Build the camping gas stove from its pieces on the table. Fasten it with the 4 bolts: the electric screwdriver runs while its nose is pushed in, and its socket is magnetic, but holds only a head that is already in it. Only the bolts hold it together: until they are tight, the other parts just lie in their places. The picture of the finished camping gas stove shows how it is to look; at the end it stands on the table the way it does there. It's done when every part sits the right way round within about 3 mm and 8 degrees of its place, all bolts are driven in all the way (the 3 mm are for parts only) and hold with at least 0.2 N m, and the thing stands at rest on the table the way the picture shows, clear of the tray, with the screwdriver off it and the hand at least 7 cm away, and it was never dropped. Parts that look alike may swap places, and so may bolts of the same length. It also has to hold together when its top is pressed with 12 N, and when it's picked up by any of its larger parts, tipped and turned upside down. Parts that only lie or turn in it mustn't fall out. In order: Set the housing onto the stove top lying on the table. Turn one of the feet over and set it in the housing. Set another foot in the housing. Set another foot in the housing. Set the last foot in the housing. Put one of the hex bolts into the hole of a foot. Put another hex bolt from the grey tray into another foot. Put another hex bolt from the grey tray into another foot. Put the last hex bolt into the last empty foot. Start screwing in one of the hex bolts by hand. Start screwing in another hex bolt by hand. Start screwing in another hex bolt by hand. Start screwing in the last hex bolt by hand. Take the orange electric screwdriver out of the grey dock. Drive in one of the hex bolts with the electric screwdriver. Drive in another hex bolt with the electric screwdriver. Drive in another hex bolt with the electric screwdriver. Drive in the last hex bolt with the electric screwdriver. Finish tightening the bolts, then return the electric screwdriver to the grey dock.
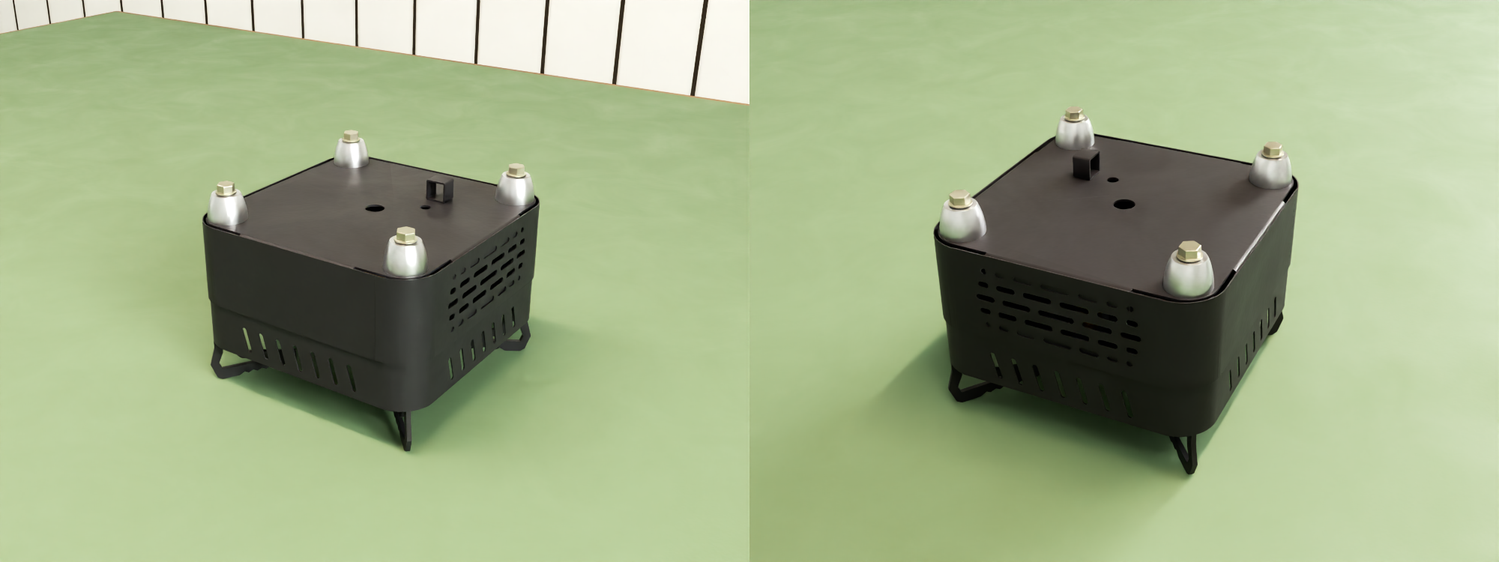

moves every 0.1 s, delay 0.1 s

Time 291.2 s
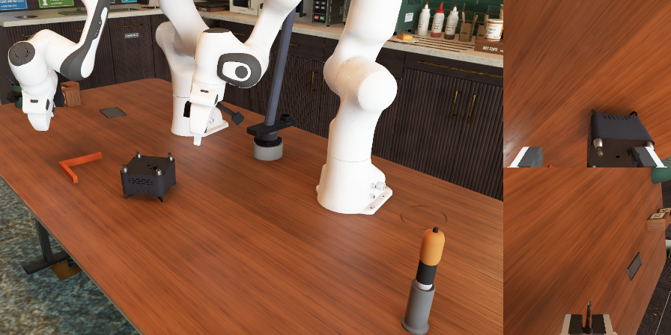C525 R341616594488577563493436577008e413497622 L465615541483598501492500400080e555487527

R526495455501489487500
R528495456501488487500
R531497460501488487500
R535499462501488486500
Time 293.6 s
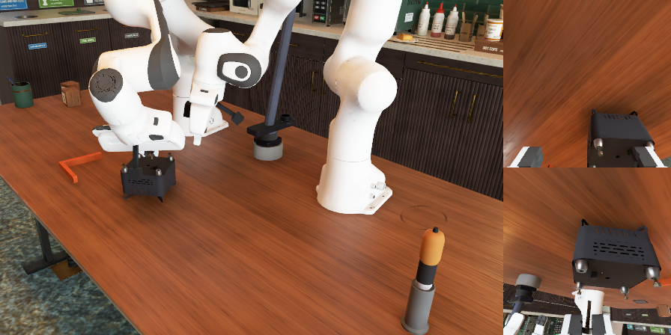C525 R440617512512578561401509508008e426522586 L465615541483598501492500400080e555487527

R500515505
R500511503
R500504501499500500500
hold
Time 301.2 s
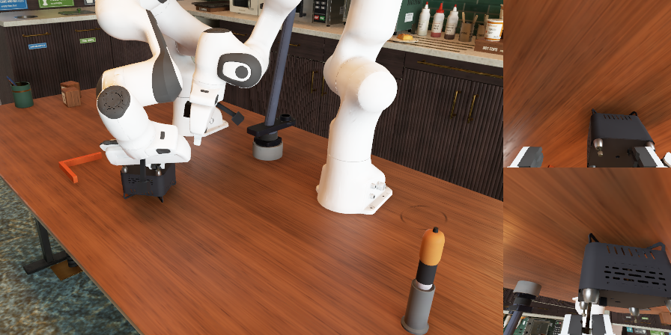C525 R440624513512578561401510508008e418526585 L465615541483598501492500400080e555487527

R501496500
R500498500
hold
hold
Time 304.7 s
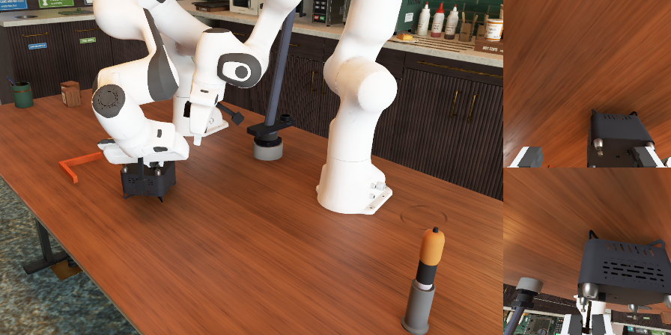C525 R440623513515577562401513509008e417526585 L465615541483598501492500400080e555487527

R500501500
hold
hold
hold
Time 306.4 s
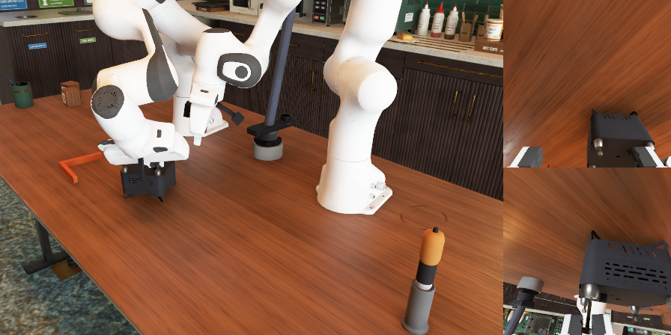C525 R440623513516577562401513509008e417527585 L465615541483598501492500400080e555487527

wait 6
R500501500
R500502500
R500502500
R500502500
R500502500
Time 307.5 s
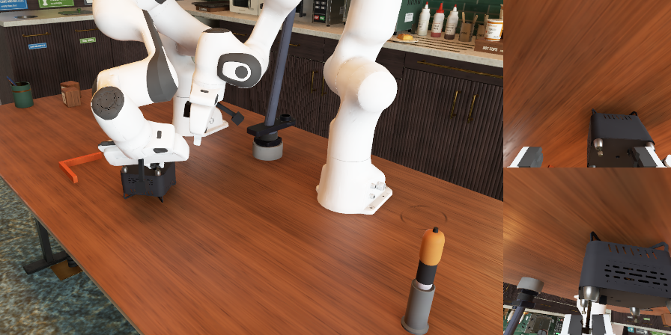C525 R440624513516577562401513509008e417527585 L465615541483598501492500400080e555487527

R500502500
R500502500
R500502500
R500502500
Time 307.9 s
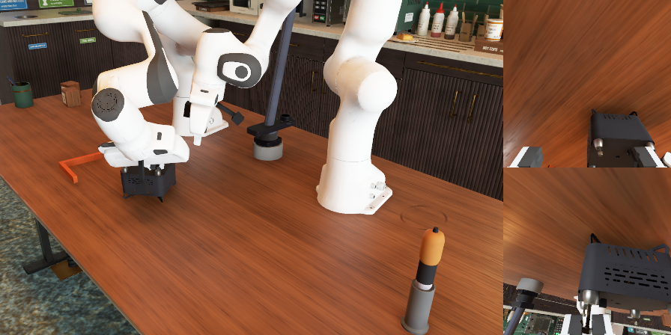C525 R440625513516577562401513509008e417528585 L465615541483598501492500400080e555487527

R500502500
hold
hold
R500501500
hold
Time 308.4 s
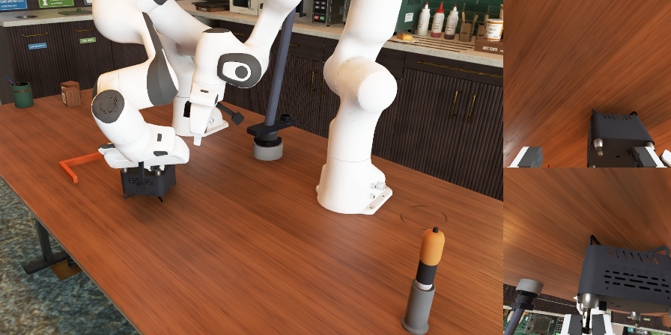C525 R440625513516577562401513509008e417528585 L465615541483598501492500400080e555487527

R500502500
R500502500
R500502500
R500502500
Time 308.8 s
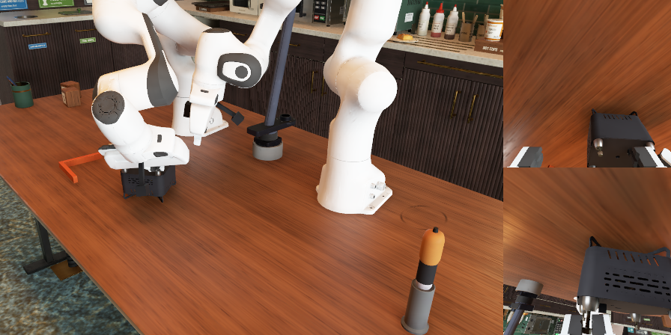C525 R440626513516577562401513509008e417528585 L465615541483598501492500400080e555487527

R500502500
R500502500
R500502500
R500503500
hold
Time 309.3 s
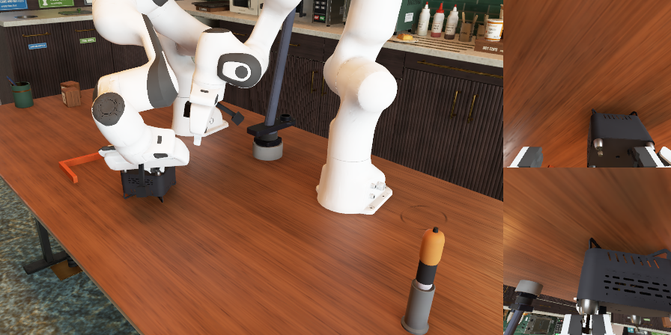C525 R440627513516577562401513509008e417529584 L465615541483598501492500400080e555487527

hold
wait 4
Re487507501
hold
R500502501
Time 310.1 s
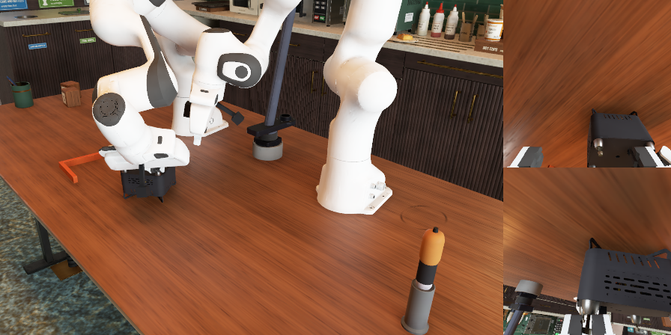C525 R440627513516577562401513509008e414530585 L465615541483598501492500400080e555487527

R501501501
R500500501
R500499500
R501498500
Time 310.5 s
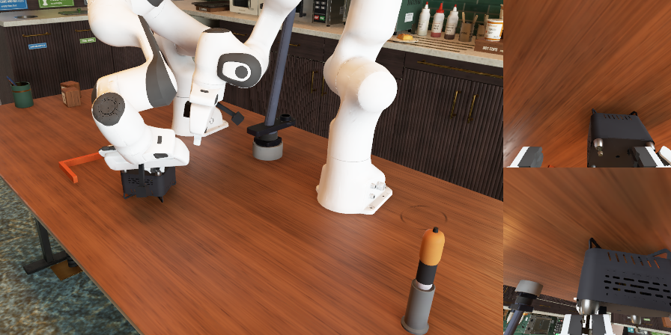C525 R440627513516577562401513509008e414530585 L465615541483598501492500400080e555487527

R500497500
R500498500
hold
hold
hold
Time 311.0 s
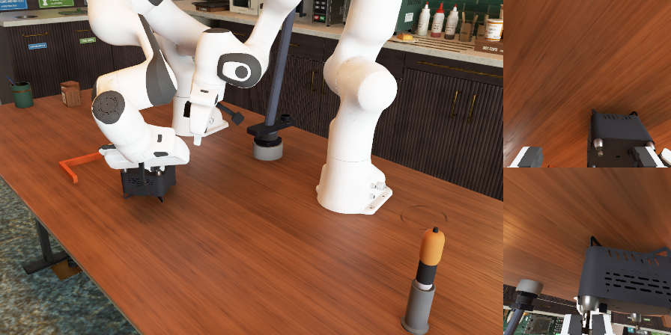C525 R440626513516577562401513509008e414530585 L465615541483598501492500400080e555487527

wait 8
R500500500501501500500
hold
hold
R500500501
hold
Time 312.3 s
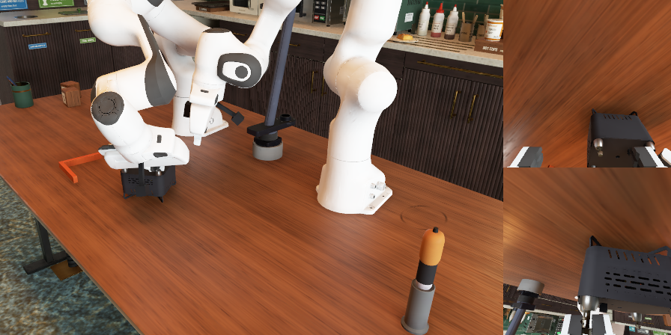C525 R440626513516577562401513510008e414530585 L465615541483598501492500400080e555487527

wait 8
R500501500
R500502500
R500503500
hold
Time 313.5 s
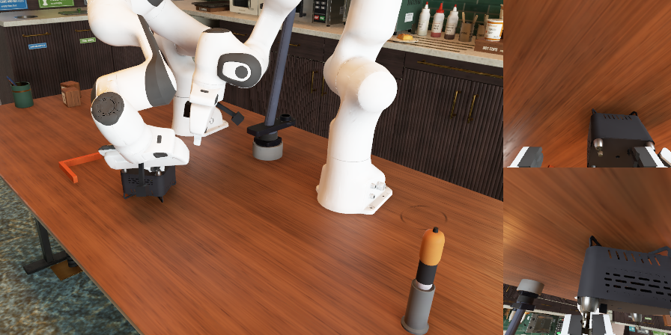C525 R440626513516577562401513510008e414530585 L465615541483598501492500400080e555487527

R500502500
R500502500
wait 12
Re496502501
hold
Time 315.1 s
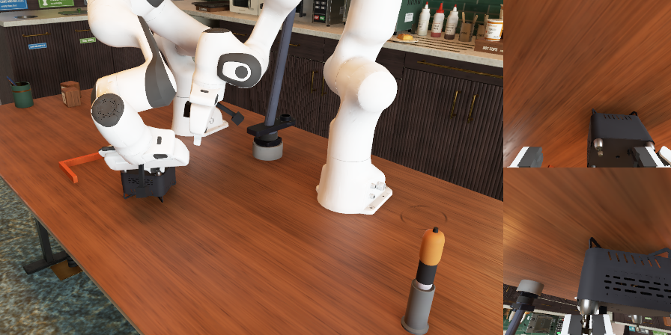C525 R440627513516576562401513510008e414531584 L465615541483598501492500400080e555487527

hold
hold
R500500500
R500499500
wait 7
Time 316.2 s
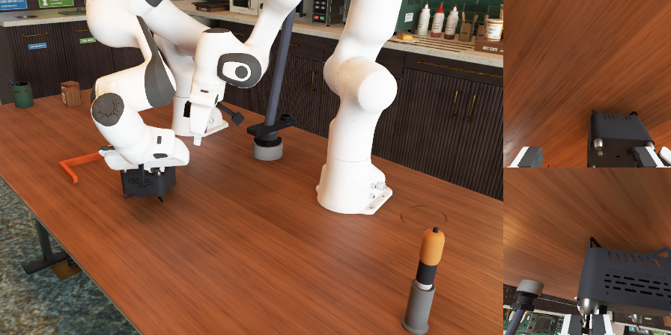C525 R441627513516577562401513510008e413531585 L465615541483598501492500400080e555487527

hold
hold
hold
hold
hold
hold
R501500500
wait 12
R500501500
R500502500
hold
R500502500
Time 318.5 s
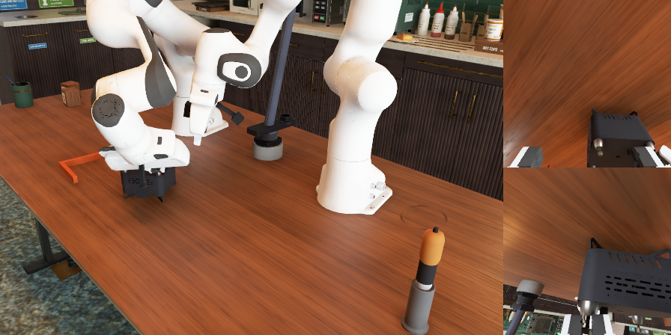C525 R441627513516577562401513510008e413531585 L465615541483598501492500400080e555487527

R500502500
R500502500
R500502500
hold
hold
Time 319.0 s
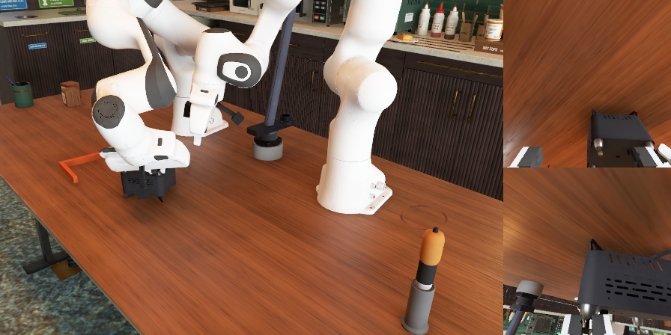C525 R441628513516576562401513510008e413532584 L465615541483598501492500400080e555487527

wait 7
R500502500499500500512
hold
hold
hold
hold
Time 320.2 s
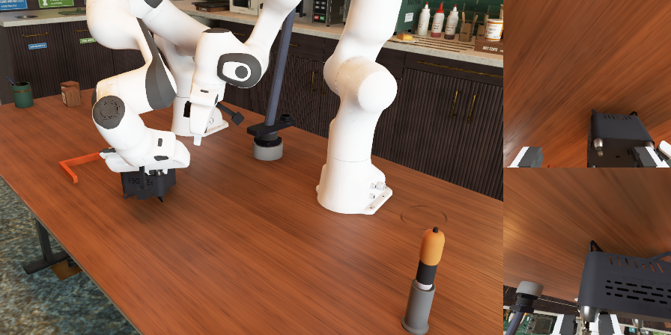C525 R441628513516577562401513510020e413532584 L465615541483598501492500400080e555487527

hold
hold
hold
hold
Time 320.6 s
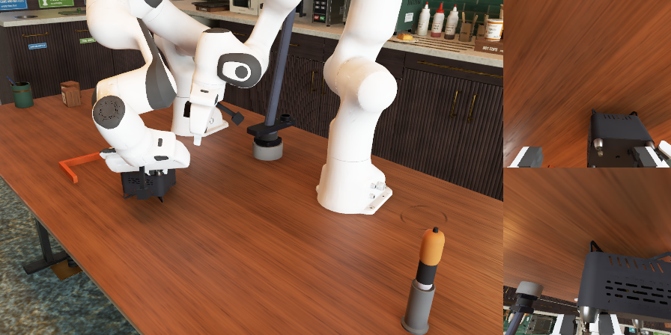C525 R441628513516577562401513509020e413531584 L465615541483598501492500400080e555487527

hold
hold
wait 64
L500499500
L502494498
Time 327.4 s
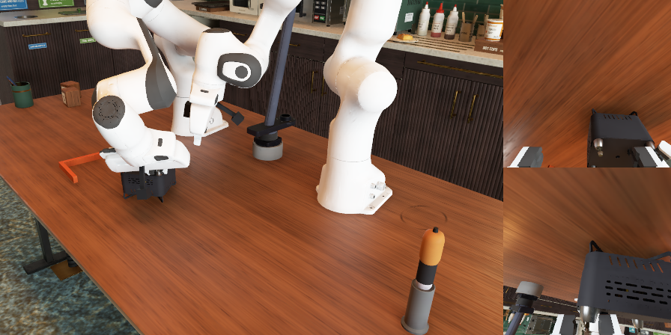C525 R441628513516577562401513509020e413531584 L465615541483598501492500400080e555487527

L504487496
L508477492
R499499500 L512469488
R499493498 L516463484
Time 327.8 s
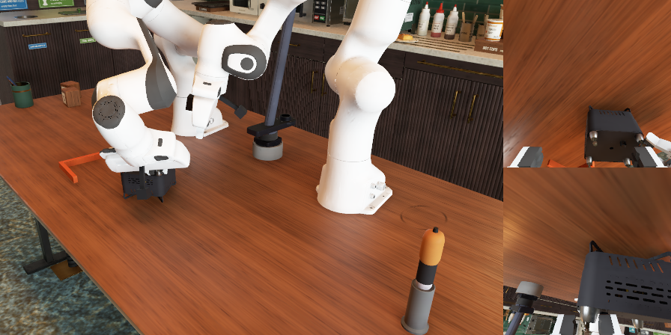C525 R441628513516577562401513509020e413531585 L469606538482598501492500400080e569486528

R497487496 L519461481
R495484495496501502500 L520461479
R492485497492502504500 L521462478
R488485498488504506500 L522463476
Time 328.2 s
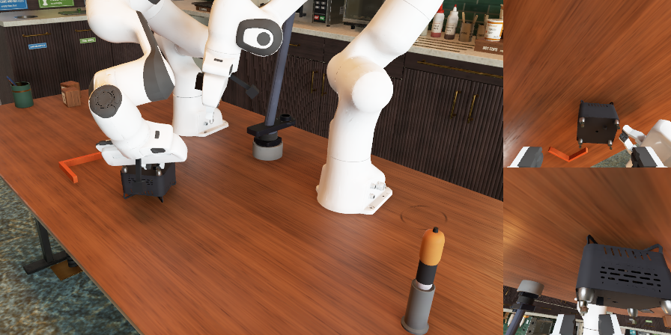C525 R438622511515581557401511510020e412526588 L477589529482598502492500400080e595493528

R484487501485505507500 L522463475
R481490504484506507500 L520468477
R481492506484506507500 L516475480
R480495508484506506500 L511483485
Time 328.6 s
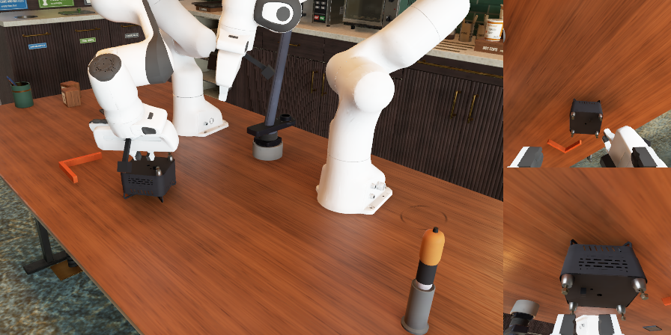C525 R432618512510591539401504516020e412516596 L485577521482598502492501400080e610501530

R480496508483507506500 L507488490
R479498508483507506500 L503494495
R480498508484506505500
R481501509486505504500
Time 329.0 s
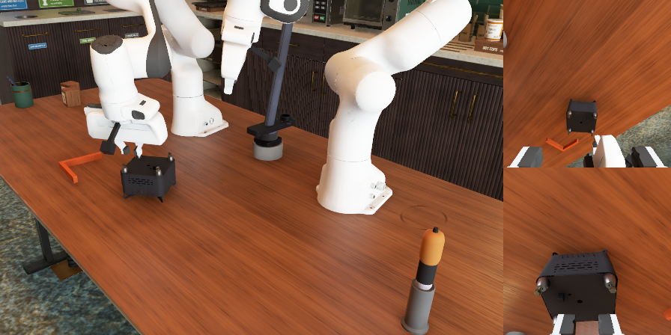C525 R422616516503599512403500526020e415502611 L488573517482598502492500400080e615504531

R483503508488505503500
R489507505492503502500
R494509502497499501500
R498506501500488501500
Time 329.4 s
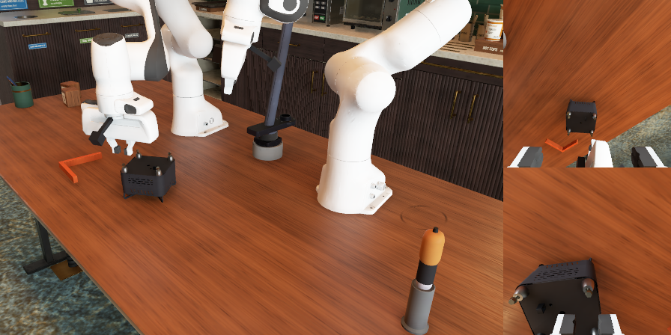C525 R417618518501600500404501530020e416499615 L488573517483598501492500400080e615504531

R499502501500476500500
R500500500500463500500
R500500500500455500500
R500500499500459500500
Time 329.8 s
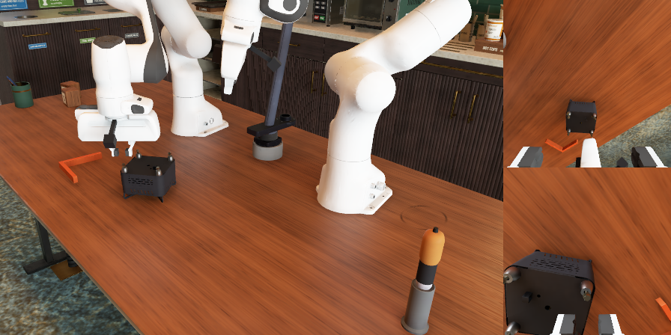C525 R417619518500600500402500478020e412501615 L488573517483598501492500400080e615504531

R500500499500469500500
R500500500500484500500
hold
R500500500500500500500
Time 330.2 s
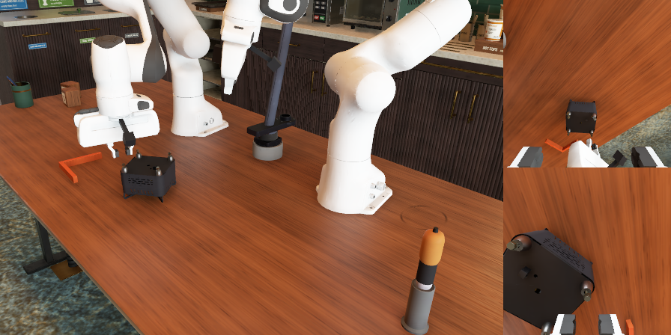C525 R417619518500600500413500451020e409502616 L488573517483598501492500400080e615504531

hold
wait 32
R500501500
R501504500501500500500
R501507500502500501500
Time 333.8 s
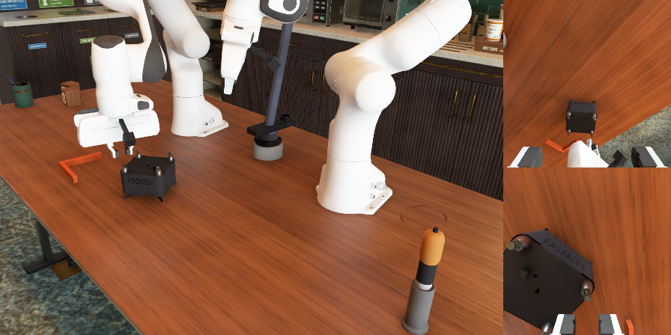C525 R417619518500600500413500451020e409502615 L488573517483598501492500400080e615504531

R501509500
R500510500501500501500
R500509499501500501500
R500507499
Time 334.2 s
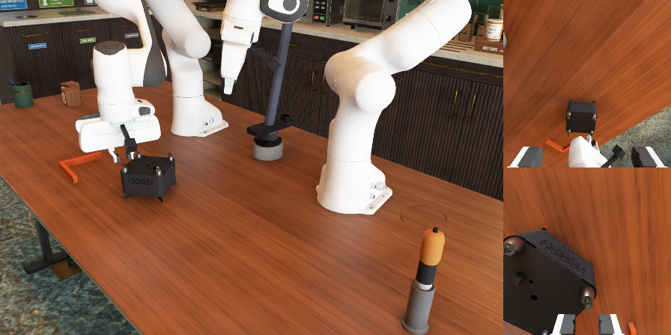C525 R417623518499600502413500450020e408504613 L488573517483598501492500400080e615504531

R500505499501500500500
R501504500
R500504501
hold
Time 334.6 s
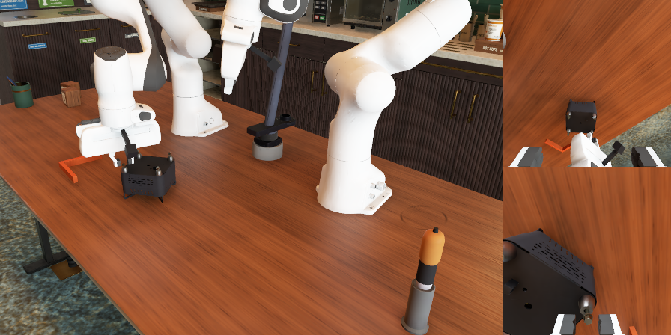C525 R418626518499600504413501451020e407506611 L488573517483598501492500400080e615504531

R499502500
R500502500500500500497
hold
R500500500
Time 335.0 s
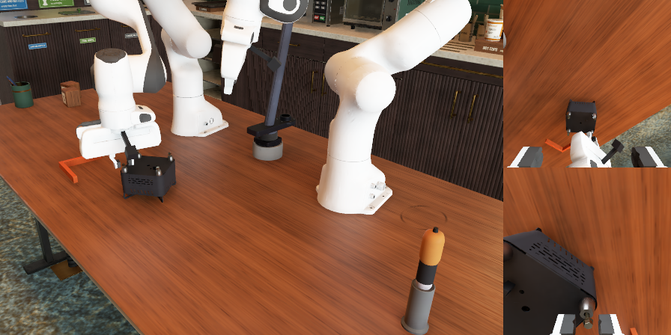C525 R417627518499600504413501451020e407506611 L488573517483598501492500400080e615504531

hold
R500500500500500500497
hold
R500500500500500500497
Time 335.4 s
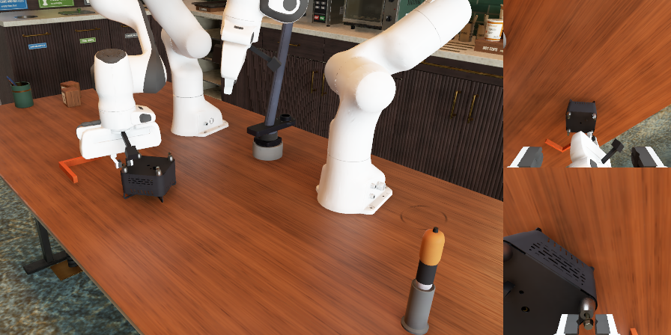C525 R417627518499600504413501451014e407506611 L488573517483598501492500400080e615504531

hold
R500500500500500500497
hold
hold
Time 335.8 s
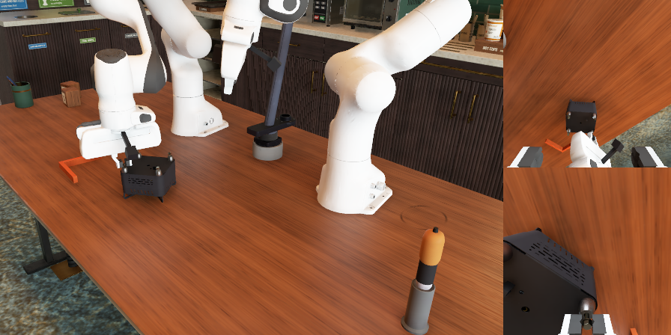C525 R417627518499600504413501451009e407506611 L488573517483598501492500400080e615504531

hold
R500500500500500500497
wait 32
R500501500498500500500
R500502501497501500500
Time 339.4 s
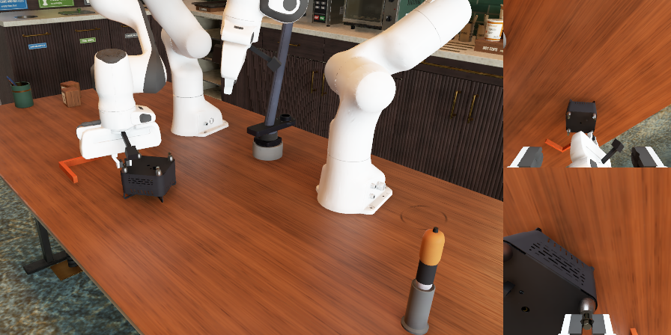C525 R417627518499600504413501450008e407506611 L488573517483598501492500400080e615504531

R500503501497509500500
R500503500499520500500
R500502500500529500500
R500502500500534500500
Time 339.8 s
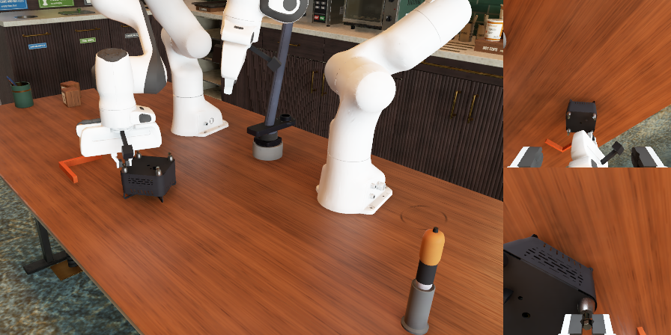C525 R417627518499600500405499469008e409505611 L488573517483598501492500400080e615504531

R501502500500537500500
R501502500500538500500
R501502500500538500500
R501503500500537500500
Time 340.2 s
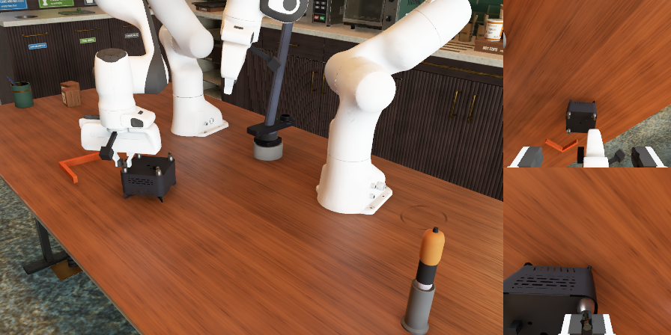C525 R417627518499600501402498517008e412504610 L488573517483598501492500400080e614504531

R501502500500537500500
R501502500500538500500
R500502500500538500500
R500502500500537500500
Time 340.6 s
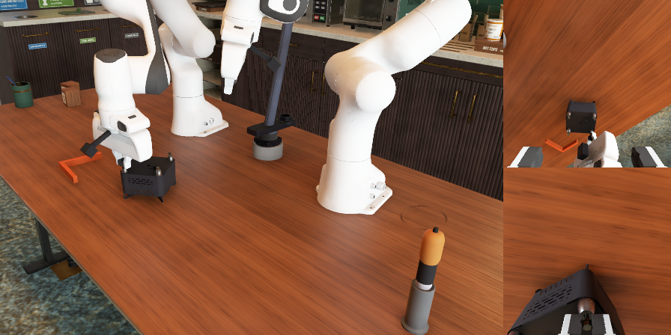C525 R417627518500600502432498573008e417503609 L488573517483598501492500400080e615504531

R500502500500537500500
R500502500499537500500
R500502500499538500500
R500502500500538500500
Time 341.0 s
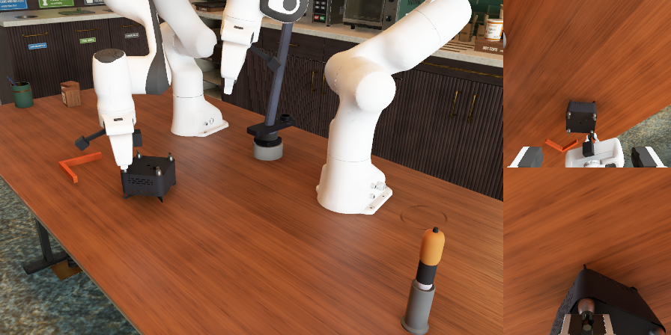C525 R417627518501600502482498598008e420502609 L488573517483598501492500400080e615504531

R500502500500537500500
R500503500500537500500
R500503501500537500500
R501502501500537500500
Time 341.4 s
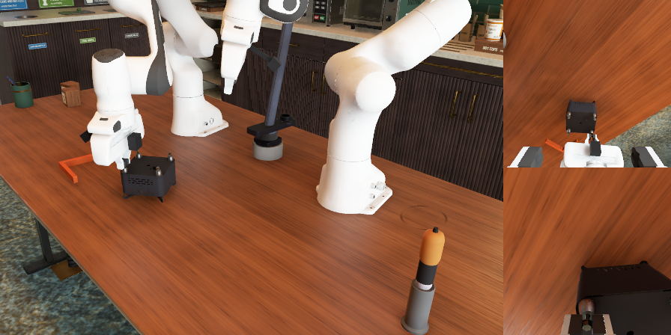C525 R417627518501600501531498595008e422501608 L488573517483598501492500400080e614504531

R501502501500538500500
R501503501500538499500
R501503500500537499500
R501503500500537500500
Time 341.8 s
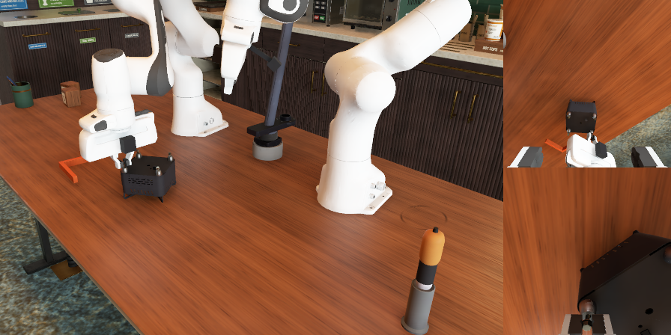C525 R417627518502600500578499563008e425501608 L488573517483598501492500400080e614504531

R501502500500537500500
R501502500500538499500
R501502500500538499500
R501502500500537500500
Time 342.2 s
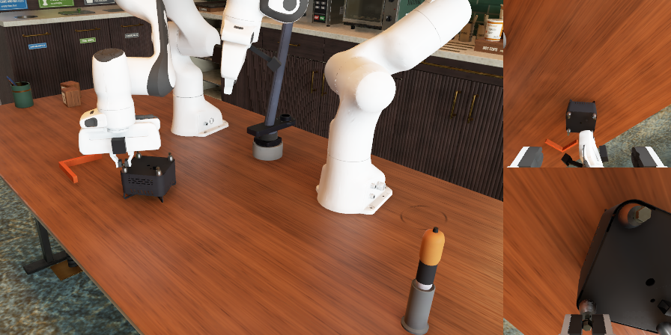C525 R417627519502600499599498511008e428500607 L488573517483598501492500400080e614504531

R500502499500537500500
R500502499500537500500
R500502500500537500500
R500503500500538500500
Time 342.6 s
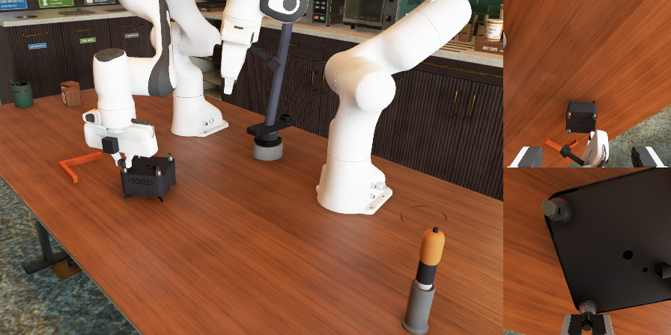C525 R417627518501600499590499456008e431500607 L488573517483598501492500400080e614504531

R500503499499538500500
R500502499499537500500
R499502500500537500500
R499502500500538500500
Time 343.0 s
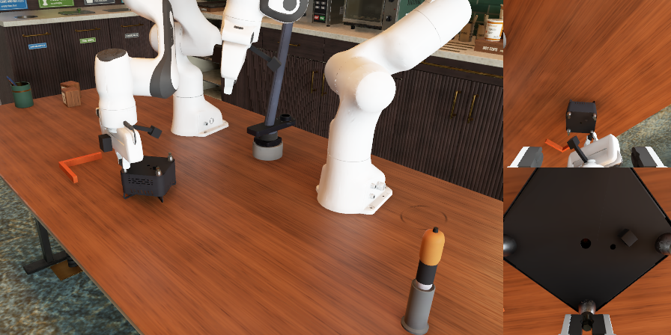C525 R418627518500600498546499411008e434500606 L488573517483598501492500400080e614504531

R499503500500538500500
R499503500500537500500
R499503501500537500500
R499503501500537500500
